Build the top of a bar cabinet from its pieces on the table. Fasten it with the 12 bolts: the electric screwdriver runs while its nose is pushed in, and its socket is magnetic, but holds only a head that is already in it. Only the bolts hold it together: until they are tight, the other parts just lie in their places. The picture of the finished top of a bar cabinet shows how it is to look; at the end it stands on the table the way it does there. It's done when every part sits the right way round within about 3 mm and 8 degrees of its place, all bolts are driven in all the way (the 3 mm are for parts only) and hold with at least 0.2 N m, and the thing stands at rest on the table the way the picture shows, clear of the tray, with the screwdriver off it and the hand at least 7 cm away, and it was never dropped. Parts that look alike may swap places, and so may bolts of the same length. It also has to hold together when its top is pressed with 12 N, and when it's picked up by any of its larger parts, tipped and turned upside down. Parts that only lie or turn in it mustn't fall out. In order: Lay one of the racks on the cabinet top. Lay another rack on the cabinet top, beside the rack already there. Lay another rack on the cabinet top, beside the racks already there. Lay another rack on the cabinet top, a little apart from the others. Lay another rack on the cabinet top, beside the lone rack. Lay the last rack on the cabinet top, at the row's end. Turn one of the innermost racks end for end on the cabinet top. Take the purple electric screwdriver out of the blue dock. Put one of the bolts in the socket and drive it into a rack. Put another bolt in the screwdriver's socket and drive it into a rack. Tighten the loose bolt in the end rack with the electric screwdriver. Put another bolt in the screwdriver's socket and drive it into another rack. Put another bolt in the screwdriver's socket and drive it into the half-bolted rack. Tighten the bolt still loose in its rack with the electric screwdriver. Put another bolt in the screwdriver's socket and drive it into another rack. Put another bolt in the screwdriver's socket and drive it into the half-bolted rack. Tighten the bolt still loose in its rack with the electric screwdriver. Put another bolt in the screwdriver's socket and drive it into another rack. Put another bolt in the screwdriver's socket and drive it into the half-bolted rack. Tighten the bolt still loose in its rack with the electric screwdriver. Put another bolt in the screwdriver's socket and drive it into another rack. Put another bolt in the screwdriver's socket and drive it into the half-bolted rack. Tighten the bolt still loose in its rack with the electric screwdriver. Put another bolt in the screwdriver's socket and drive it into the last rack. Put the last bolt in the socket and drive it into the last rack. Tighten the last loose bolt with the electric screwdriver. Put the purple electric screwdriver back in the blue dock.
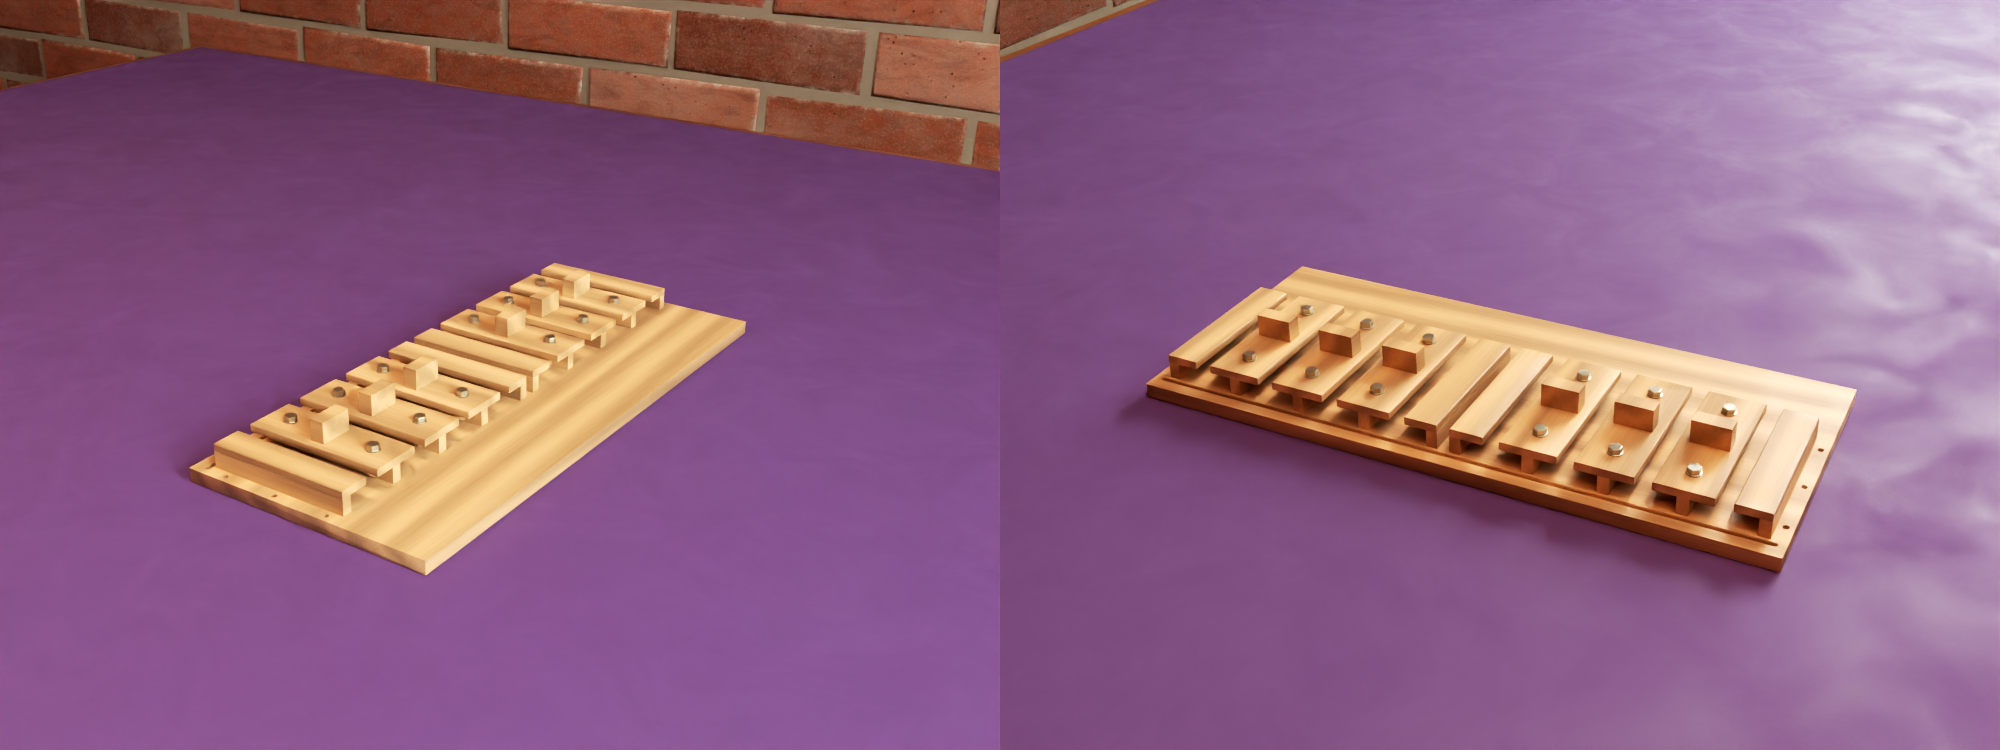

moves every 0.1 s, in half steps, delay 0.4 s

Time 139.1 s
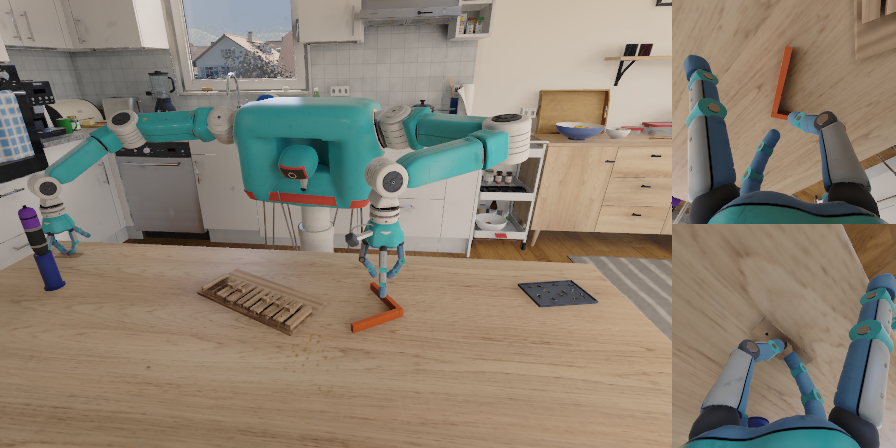C524 R286631505500600500600500492005t500491623i594500611m500509623r408500612e331544551 L522604421500600500401500511018t500515623i590500614m500484623r404500609e589538446

Rr503500502
Rr502500501
hold
hold
hold
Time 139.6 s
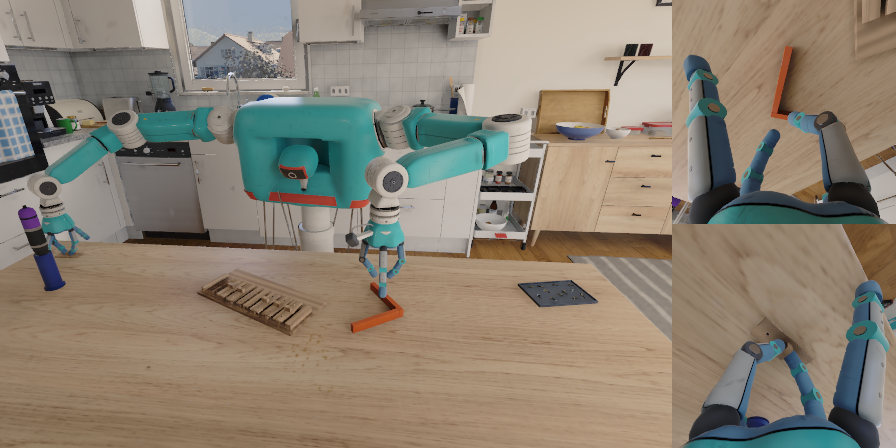C524 R286631505500600500600500492004t500492624i587500616m500509624r412500615e331544551 L522604421500600500401500511018t500515623i590500614m500484623r404500609e589538446

hold
hold
hold
hold
hold
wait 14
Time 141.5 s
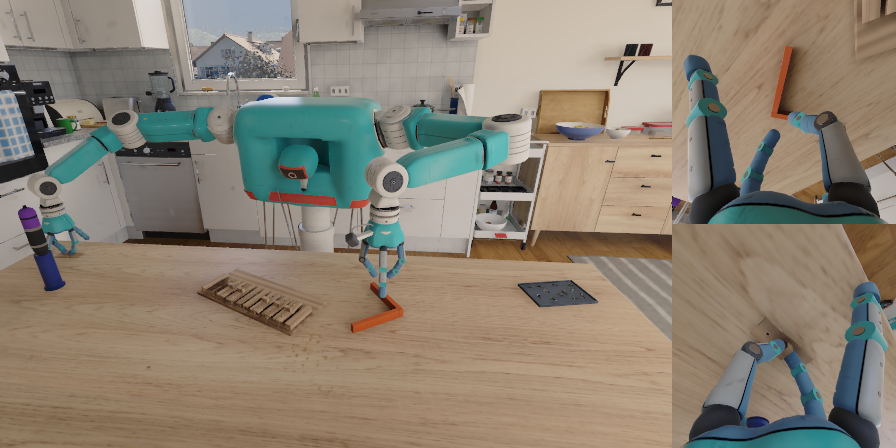C524 R286631505500600500600500492004t500492624i587500616m500509624r413500616e331544551 L522604421500600500401500511018t500515623i590500614m500484623r404500609e589538446

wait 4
Rt500505497
R500492500
R501484502
R499472503
R501462502
R510460498500504500500
R525464497500512500500
R549472494500524500500
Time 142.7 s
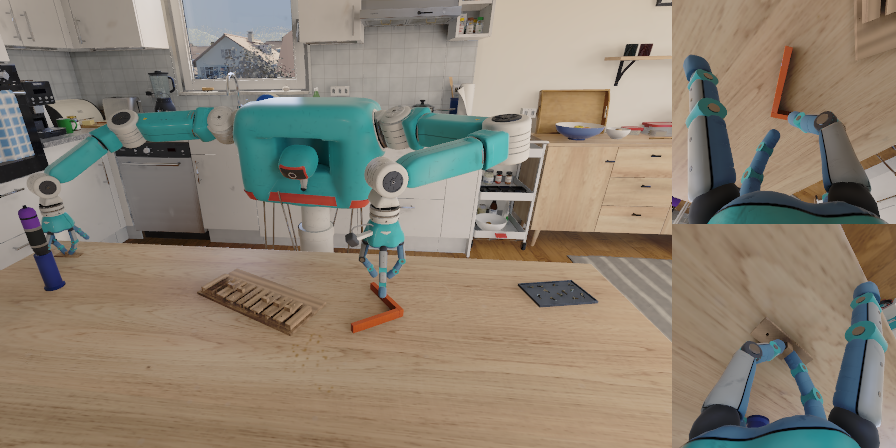C524 R286630505500600500600500492004t500492623i587500616m500509624r413500616e331544552 L522604421500600500401500511018t500515623i590500614m500484623r404500609e589538446

R572480488500536500500
R589488481500540500500
R596492477500542500500
R598494472500538500500
R597494468500534500500
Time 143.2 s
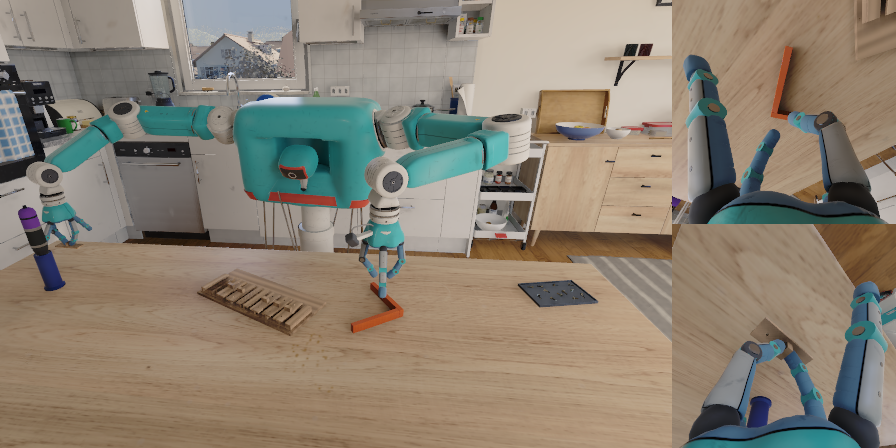C524 R291621504500600500598500482004t500492623i587500616m500509624r413500616e332536556 L522604421500600500401500511018t500515623i590500614m500484623r404500609e589538446

R596494466499534498500e500494487
R595494464499534498500
R595494462500536500500
R593496463500536500500
R593496463499538498500
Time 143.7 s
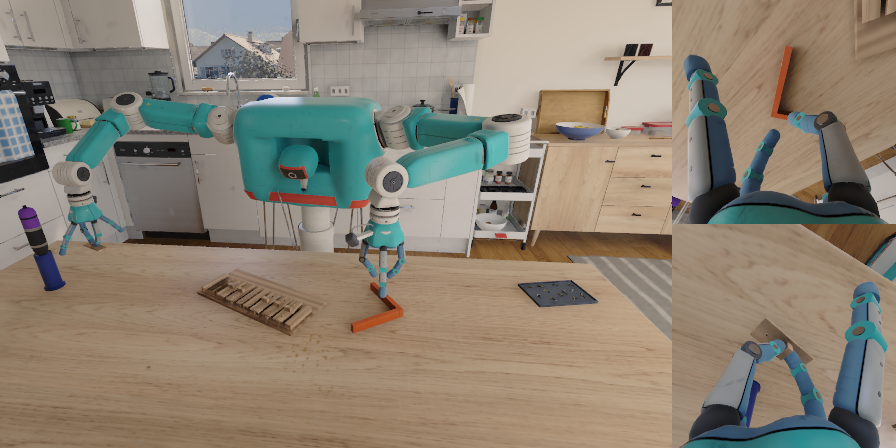C524 R316620498499600500586501450004t500492623i587500616m500509624r413500616e333531559 L522604421500600500401500511018t500515623i590500614m500484623r404500609e589538446

R597496462499542498500
R595494462500544500500
R595492462500544500500
R593492463500542500500
R592494461500542500500
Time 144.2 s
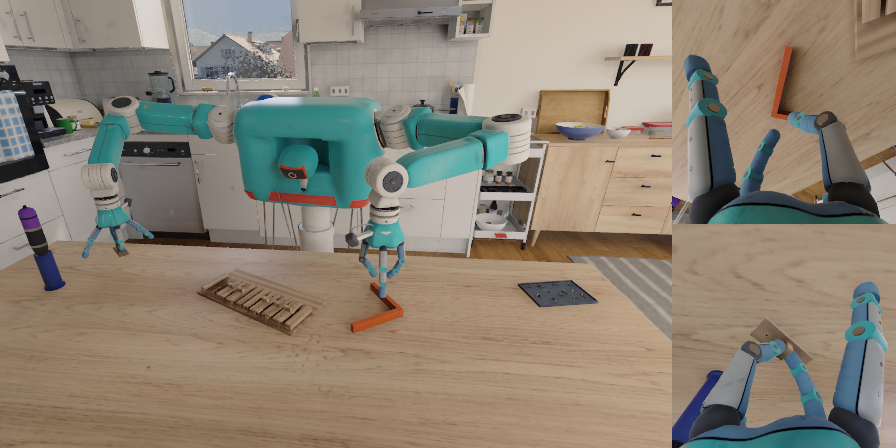C524 R342619487500600500565500424004t500492623i587500616m500510624r413500616e332534552 L522604421500600500401500511018t500515623i590500614m500484623r404500609e589538446

R592494461500544500500e515530426
R592494461499544498500
R595492462499544498500
R595494462500544500500
R594494460500544500500
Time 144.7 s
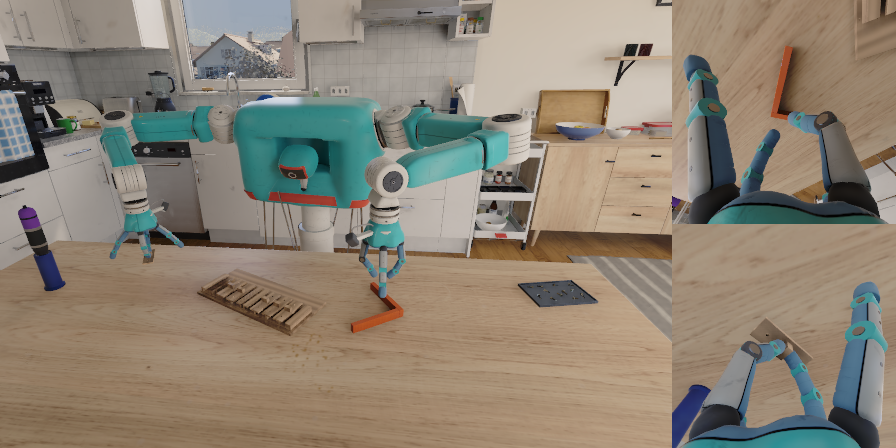C524 R367619477500600500531500405004t500492623i587500616m500510624r413500616e333543536 L522604421500600500401500511018t500515623i590500614m500484623r404500609e589538446

R595494462500544500500
R595494464500544500500
R595494462498544501500
R594494460497542499500t500504498e564520425
R591496464499540498500
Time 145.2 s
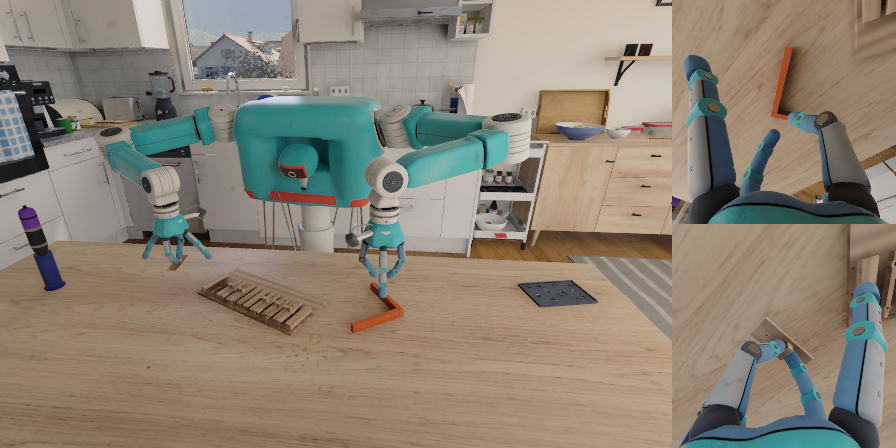C524 R392618466500600500491500400004t500492623i587500616m500509624r413500616e341552515 L522604421500600500401500511018t500515623i590500614m500484623r404500609e589538446

R569506474500532500500
R541516485500520500500
R519520495
R506518500
R500510500
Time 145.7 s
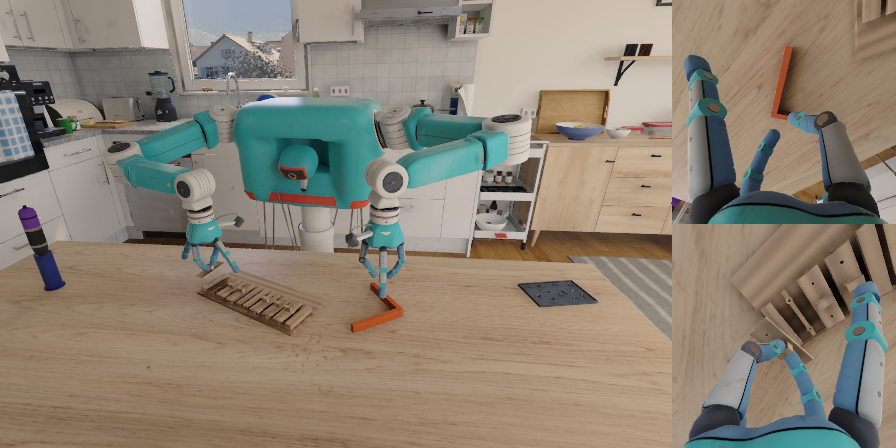C524 R418618456500600500454500411004t500492623i587500616m500509624r413500616e357559495 L522604421500600500401500511018t500515623i590500614m500484623r404500609e589538446

hold
hold
hold
hold
hold
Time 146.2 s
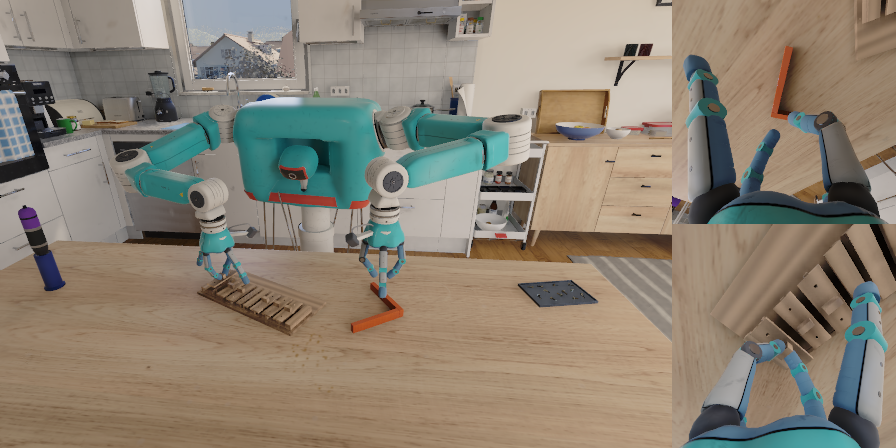C524 R423622453500600500446500416004t500492623i587500616m500509624r413500616e362563492 L522604421500600500401500511018t500515623i590500614m500484623r404500609e589538446

R501496502
R501496502500502500500
hold
hold
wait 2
R501498502
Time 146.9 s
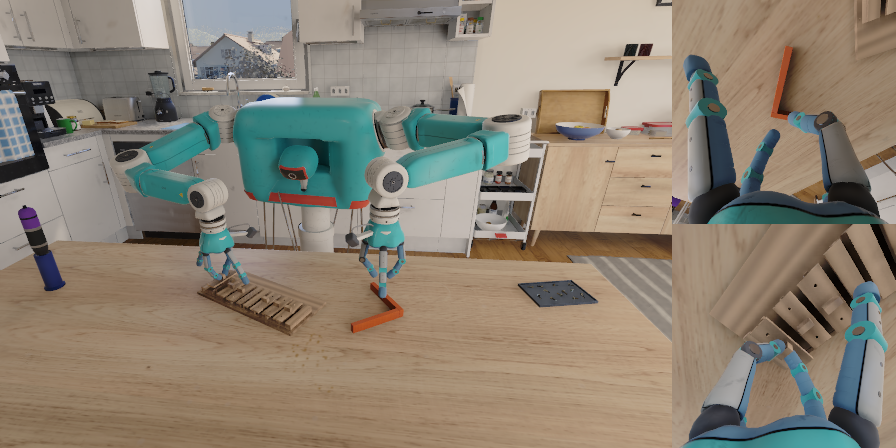C524 R423622453500600500446500416004t500492623i587500616m500509624r413500616e362563492 L522604421500600500401500511018t500515623i590500614m500484623r404500609e589538446

R501502502
R501508502
R499512503500502500500
R499512503
R501508502
R501504502
R500502500
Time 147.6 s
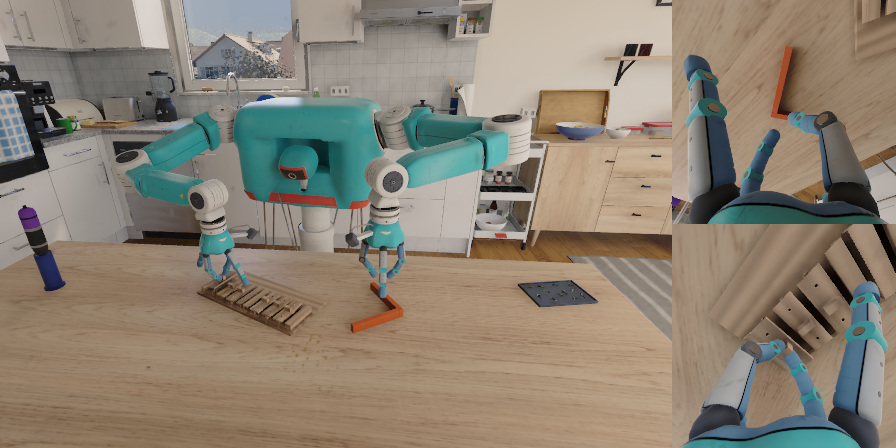C524 R423624453500600500445500416004t500492623i587500616m500509624r413500616e362564492 L522604421500600500401500511018t500515623i590500614m500484623r404500609e589538446

R500500500
Rm500492496
R501498502
hold
hold
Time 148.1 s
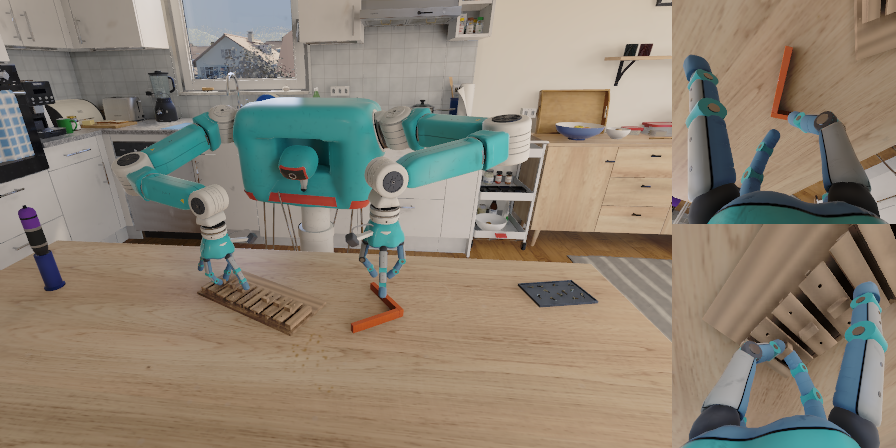C524 R423626453501600500445501417004t500492623i587500616m500509624r413500616e362565492 L522604421500600500401500511018t500515623i590500614m500484623r404500609e589538446

hold
hold
hold
hold
hold
hold
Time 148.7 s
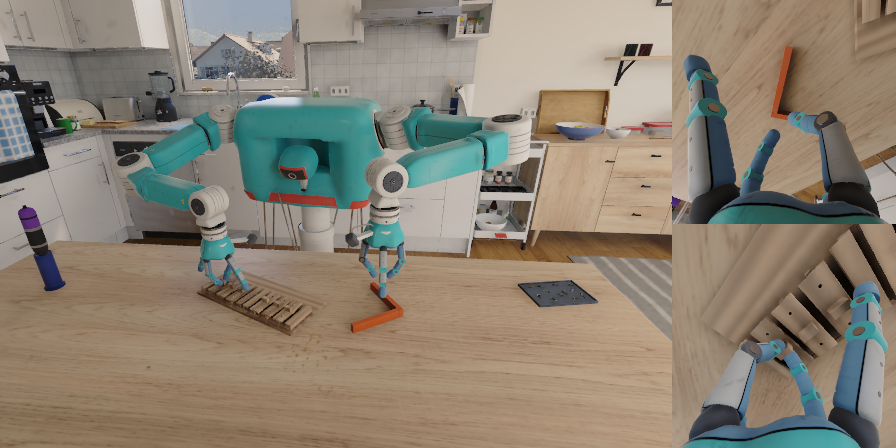C524 R423627453500600500445501417004t500492623i587500616m500509624r413500616e362566492 L522604421500600500401500511018t500515623i590500614m500484623r404500609e589538446

hold
Rm500493497
Rt500502499m500497498
Rt500499500m500501500
Rt500498500m500502500
Rt500497500m500503500
Rt500496500m500504500
Rt500495500i503500498m500505500r497500498
Ri506500495r494500496
Ri507500494r493500495
Ri506500495m500501500r493500495
Ri505500496
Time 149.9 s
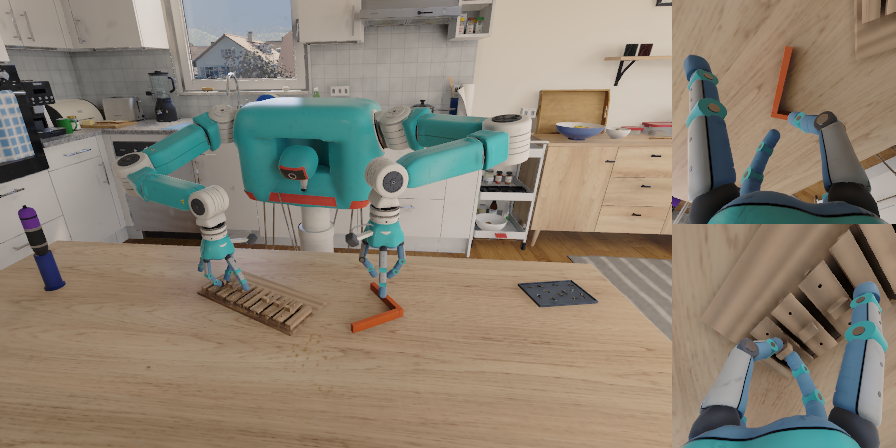C524 R423627453500600500445501417011t500488624i587500616m500513624r413500616e362566492 L522604421500600500401500511018t500515623i590500614m500484623r404500609e589538446

Rr497500497
hold
hold
hold
Rr498500498
Rr498500498
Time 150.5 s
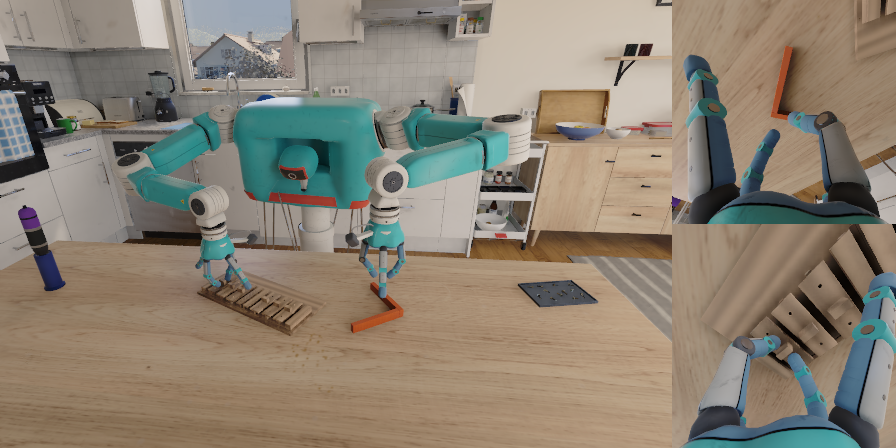C524 R423627453500600500445501417017t500485624i596500609m500516624r404500609e362566492 L522604421500600500401500511018t500515623i590500614m500484623r404500609e589538446

Rr498500498
Rr496500496
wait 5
R499494503
R498490501
R500482500
R501470502
R499462503500498500500
R494462502498494501500
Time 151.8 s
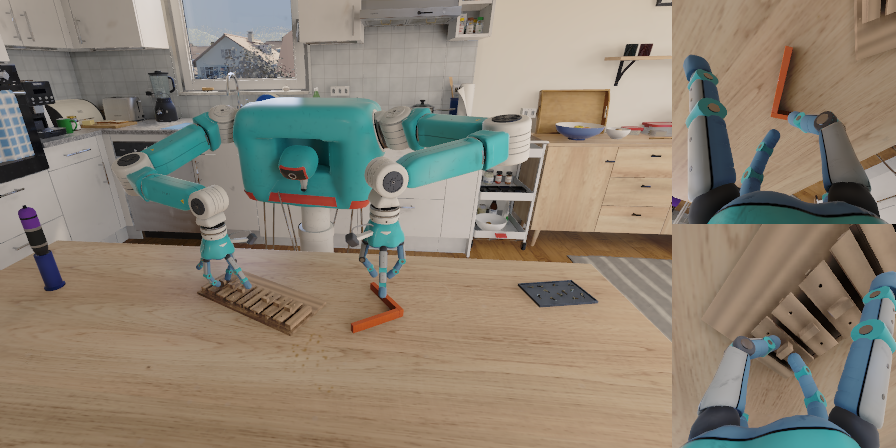C524 R423627454500600500445501417017t500485624i596500609m500516624r408500612e362566492 L522604421500600500401500511018t500515623i590500614m500484623r404500609e589538446

R487464505500486500500
R477468507500472500500
R465470509500460500500
R454474513500450500500
R445478514500442500500e461468532
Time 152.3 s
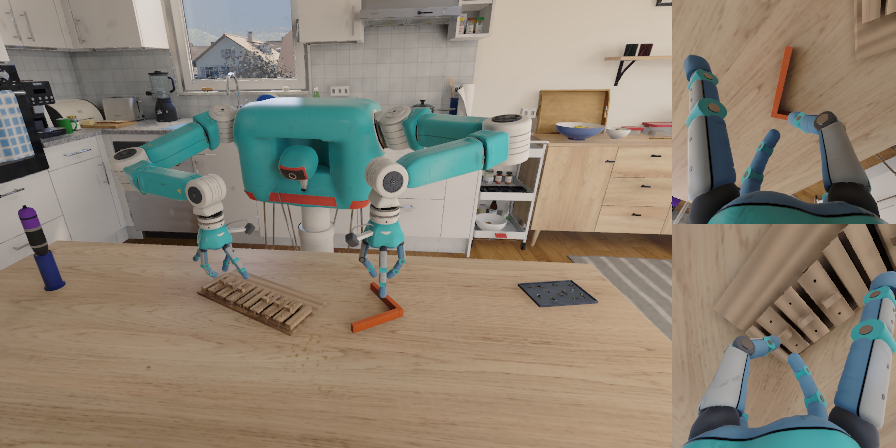C524 R422619454500600500447500415017t500485624i596500609m500516624r408500612e361562492 L522604421500600500401500511018t500515623i590500614m500484623r404500609e589538446

R442480515500436500500
R442480515501434502500
R442482517500436500500
R442480515500436500500
R440480516500434500500
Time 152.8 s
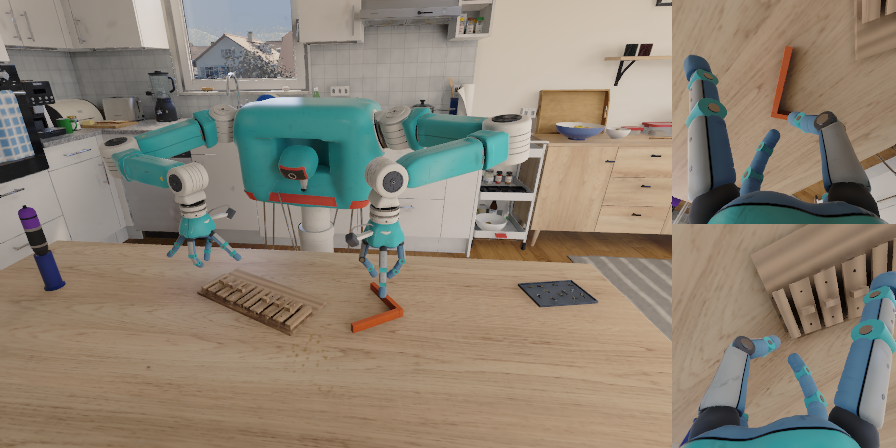C524 R411613456500600500488500401017t500485624i596500609m500516624r408500612e353555498 L522604421500600500401500511018t500515623i590500614m500484623r404500609e589538446

R442480515501434502500
R442480515501434502500
R442480515500436500500
R444480517500438500500
R452482514500446500500
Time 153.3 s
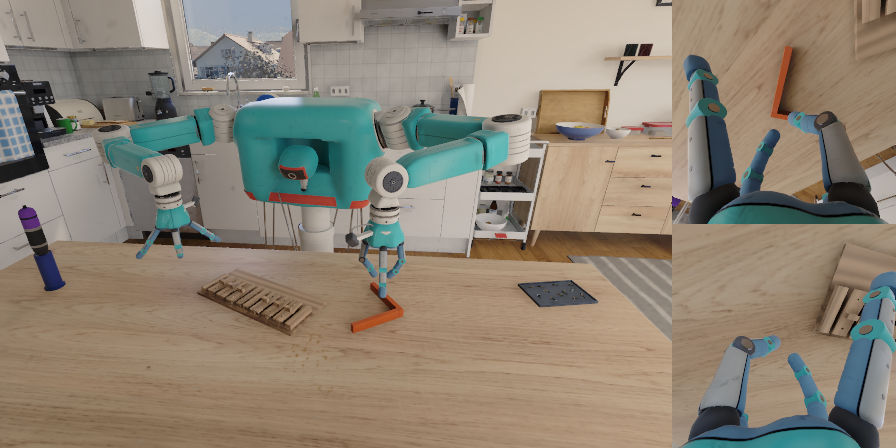C524 R395608460500600500547500412017t500485624i596500609m500516624r408500612e343548509 L522604421500600500401500511018t500515623i590500614m500484623r404500609e589538446

R465486509500462500500e490480525
R479490506500476500500
hold
hold
hold
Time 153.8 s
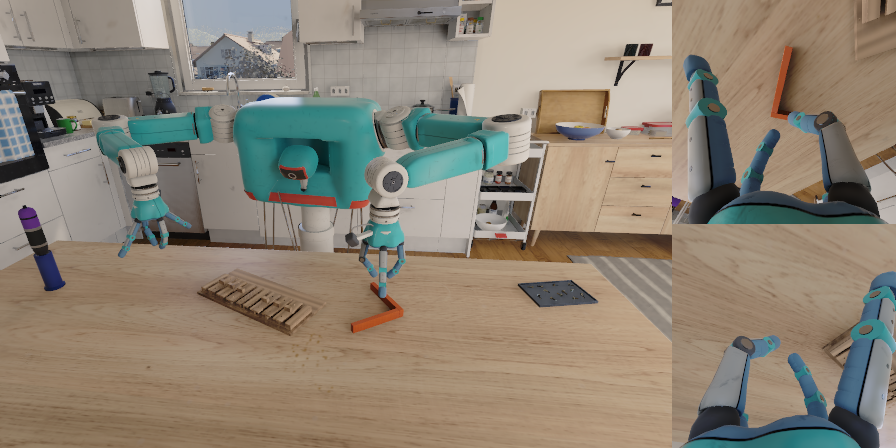C524 R380604464500600500586500449017t500485624i596500609m500516624r408500612e337543521 L522604421500600500401500511018t500515623i590500614m500484623r404500609e589538446

hold
hold
hold
hold
hold
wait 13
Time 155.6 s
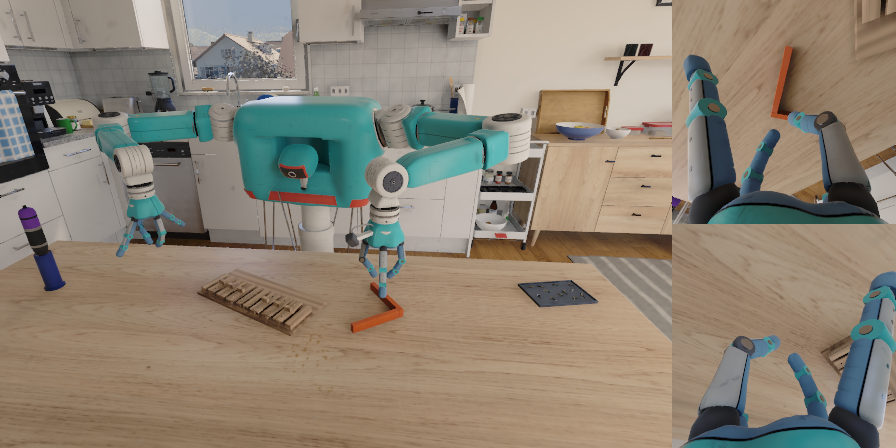C524 R378604464500600500589500455017t500485624i596500609m500516624r408500612e336541523 L522604421500600500401500511018t500515623i590500614m500484623r404500609e589538446

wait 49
R506498500500496500500t500492500m500507500
R520502497500492500500t500484500m500515500
R543506488500486500500t500477500m500523500
R569510478500476500500t500473500m500528500
R588514473500468500500t500472499m500530499
R596516472501466502500t500472499m500530499
R600518471500464500500t500475500m500529499
R601518468498464501500
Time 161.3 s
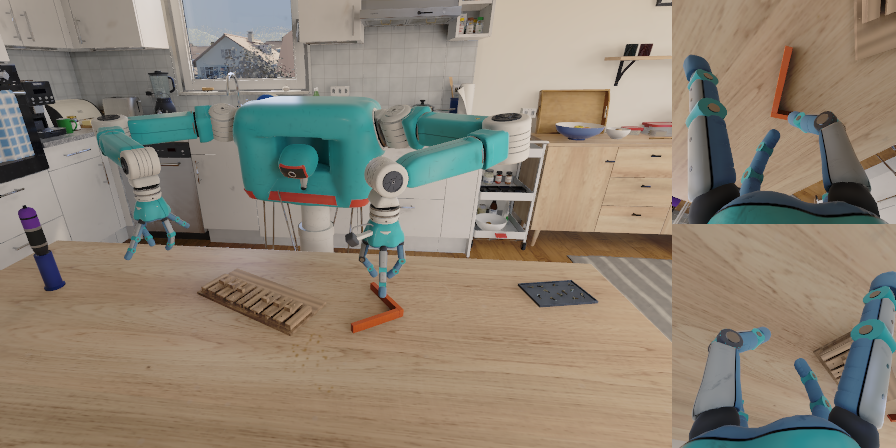C524 R385605462500600500593500462050t500468624i596500609m500531624r408500612e338542519 L522604421500600500401500511018t500515623i590500614m500484623r404500609e589538446

R599520469500464500500
R598518470500466500500t500495499e571516433
R595520473499466498500t500497499m500501500
R588520473497468499500r498500498
R563520481498478501500
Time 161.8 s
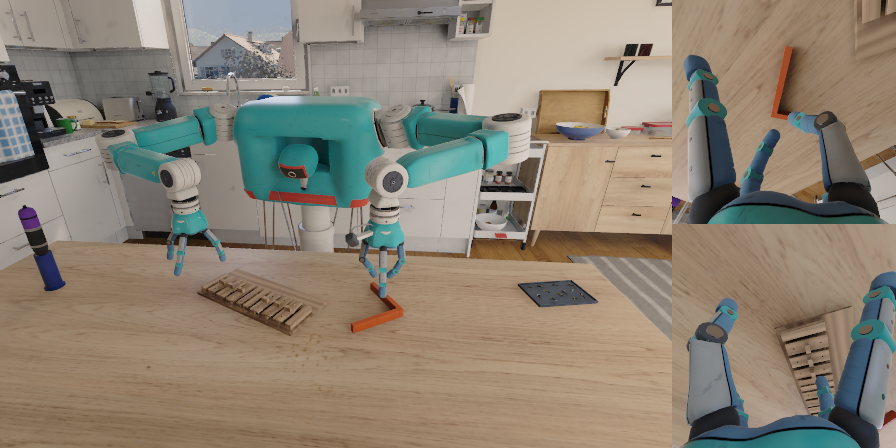C524 R411611454500600500600500494126t500431624i596500609m500571623r408500612e351550499 L522604421500600500401500511018t500515623i590500614m500484623r404500609e589538446

R531518493500488500500
R509514501r498500498
hold
hold
hold
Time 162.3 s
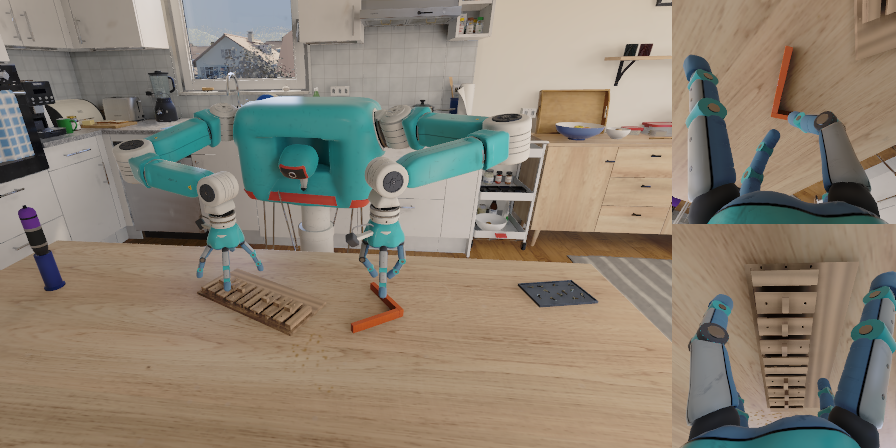C524 R432617447499600500598500520126t500427623i596500609m500573623r409500613e370555484 L522604421500600500401500511018t500515623i590500614m500484623r404500609e589538446

hold
hold
hold
hold
hold
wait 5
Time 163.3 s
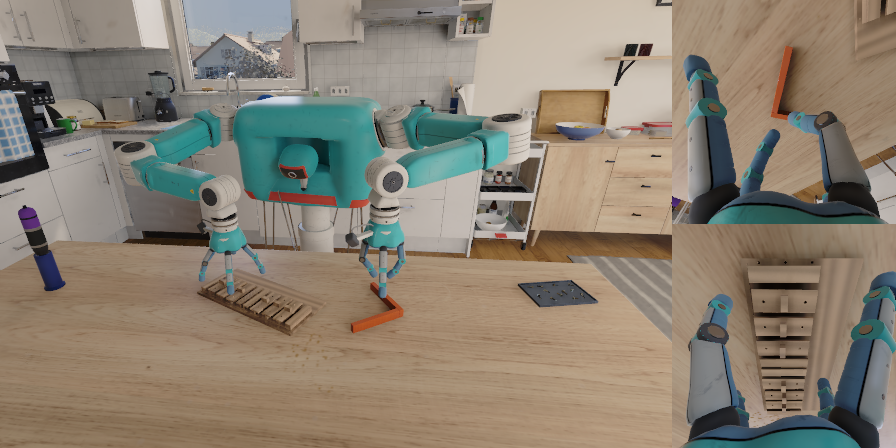C524 R432619447500600500598500521126t500427623i596500609m500573623r410500614e371556484 L522604421500600500401500511018t500515623i590500614m500484623r404500609e589538446

hold
hold
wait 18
R504496499
R512496493
R529496485
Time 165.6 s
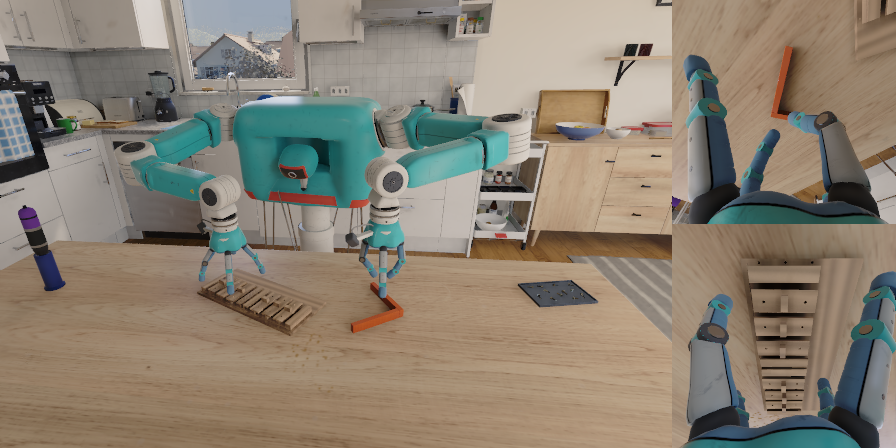C524 R432619447500600500598500521126t500427623i596500609m500573623r410500614e371556484 L522604421500600500401500511018t500515623i590500614m500484623r404500609e589538446

R546496474
R558496466
R564494459
R567494458
R567496458
R566496458
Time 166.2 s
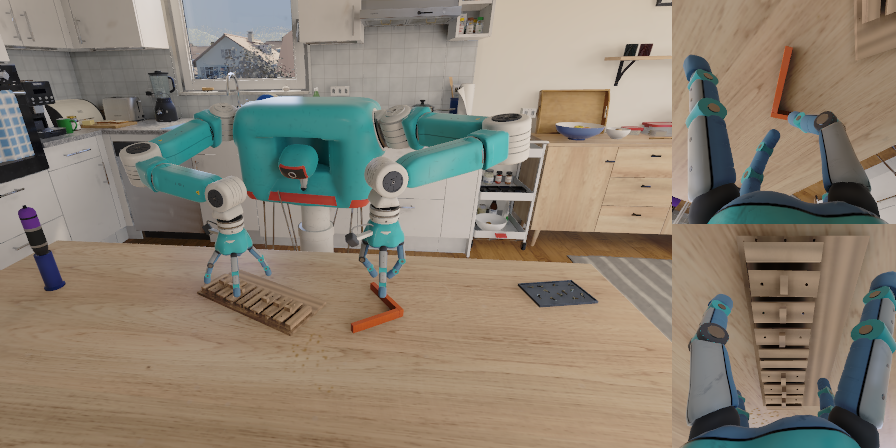C524 R438619444500600501598500521126t500427623i596500609m500573623r410500614e377557481 L522604421500600500401500511018t500515623i590500614m500484623r404500609e589538446

R562496462
R555496469
R539496479
R523496487
hold
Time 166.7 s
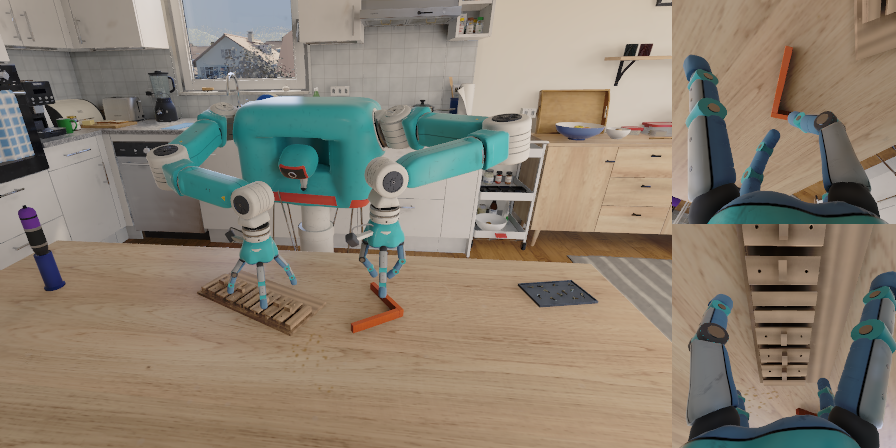C524 R456619432500600501598500521126t500427623i596500609m500573623r410500614e398557474 L522604421500600500401500511018t500515623i590500614m500484623r404500609e589538446

hold
hold
hold
hold
hold
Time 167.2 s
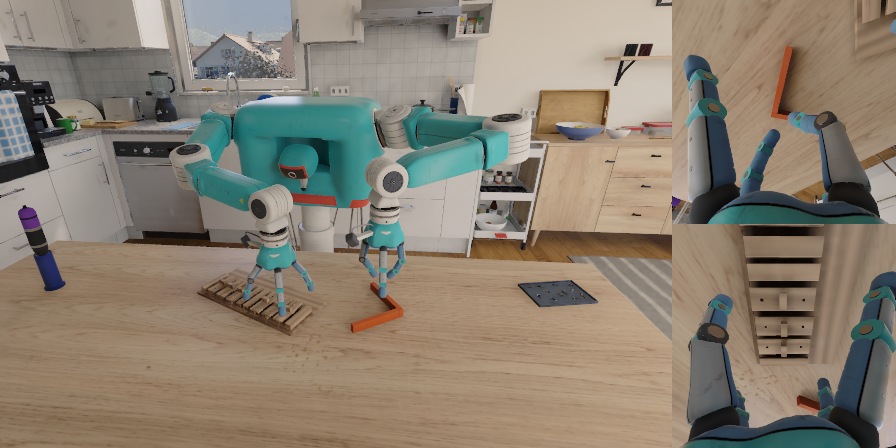C524 R465619426500600501598500521126t500427623i596500609m500573623r410500614e410556473 L522604421500600500401500511018t500515623i590500614m500484623r404500609e589538446

hold
hold
hold
hold
hold
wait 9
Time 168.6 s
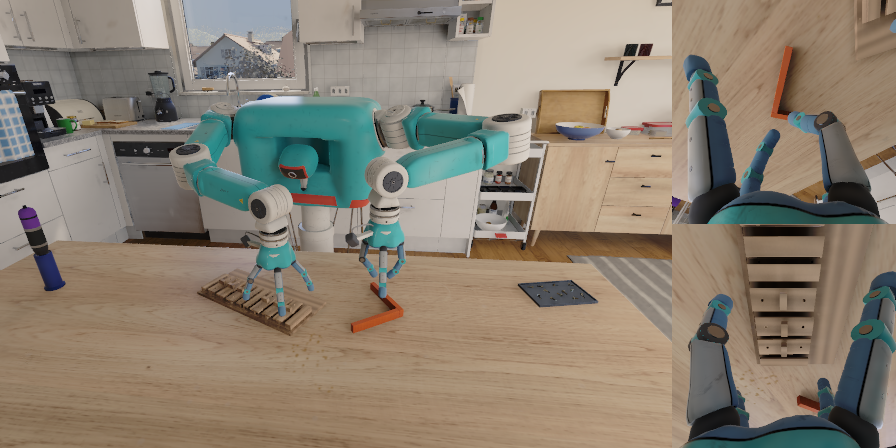C524 R464619427500600500598500521126t500427623i596500609m500573623r410500614e410556473 L522604421500600500401500511018t500515623i590500614m500484623r404500609e589538446

hold
hold
hold
hold
hold
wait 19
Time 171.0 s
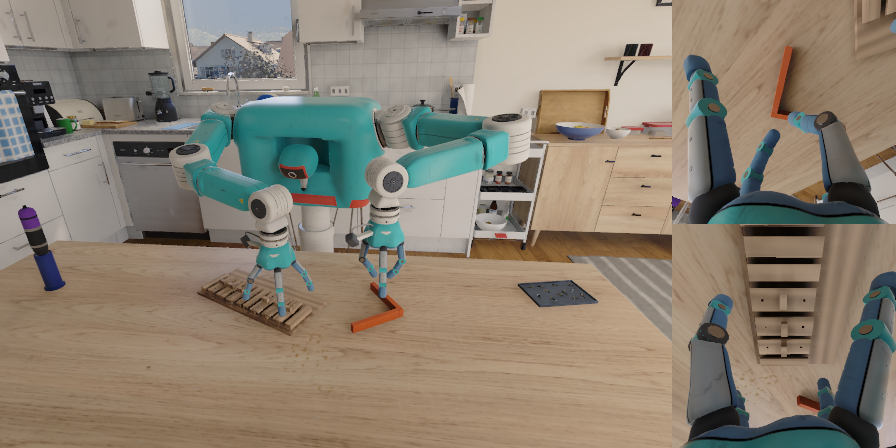C524 R464619427500600500598500521126t500427623i596500609m500573623r410500614e410556473 L522604421500600500401500511018t500515623i590500614m500484623r404500609e589538446

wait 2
Rt500504500m500497500r494500494
R501496502498496501500t500513500m500488500
R499494503498494501500m500488500
R495494504500490500500t500511500m500489500
R493496505500484500500t500507500m500489500
R492496507500480500500t500505500m500489500
R492496507500478500500t500505500m500489500e487492499
R492496507500478500500t500505500m500489500
R491496505500480500500t500507500m500489500
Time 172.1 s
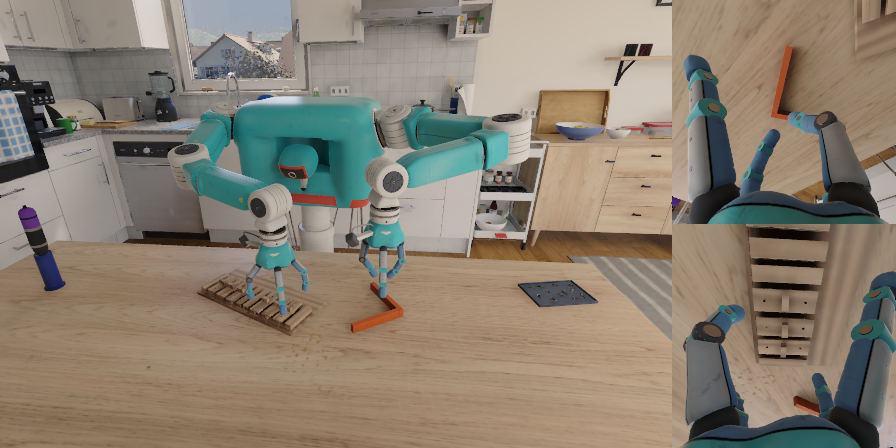C524 R464618427500600500596500527106t500441623i596500609m500560623r408500612e409556473 L522604421500600500401500511018t500515623i590500614m500484623r404500609e589538446

R493494505500480500500t500508500m500489500
R494494507500478500500t500508500m500488500
R492496507500478500500t500508500m500488500
R492496507500480500500t500507500m500487500
R491496505500480500500t500511500m500487500
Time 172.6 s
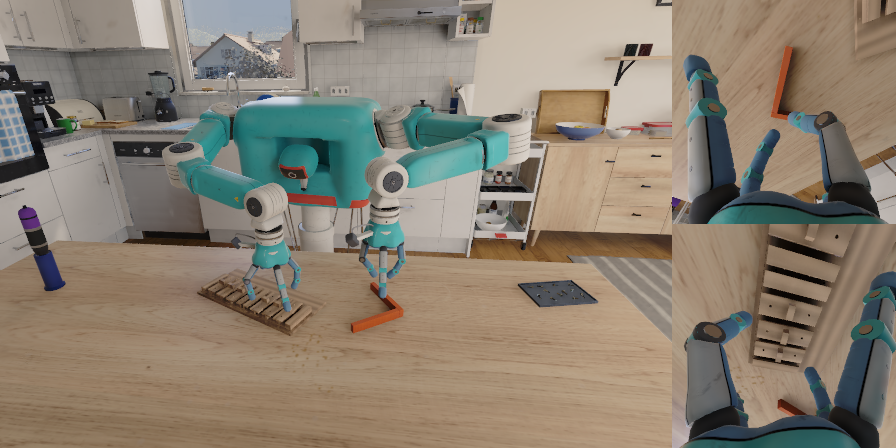C524 R462618428500600500589500545081t500450623i596500609m500544624r408500612e406555473 L522604421500600500401500511018t500515623i590500614m500484623r404500609e589538446

R492496507500478500500t500512500m500487500
R492496507500478500500t500512500m500494500
R491494505500480500500t500512500m500493499
R494494507500480500500t500512500
R494494507500480500500t500505499m500494498
